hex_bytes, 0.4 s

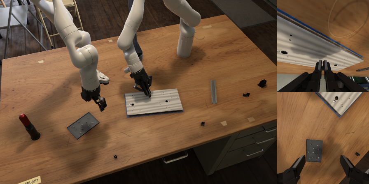R -210 938 695, 0 100 0, 75 0 -67, 85. L 48 1044 862, 39 84 -38, 75 -5 66, 6. Camera 1109, 0 77 63, 100 0 0

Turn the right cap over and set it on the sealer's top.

8008008008008008000046D782680562CAE070BFFF
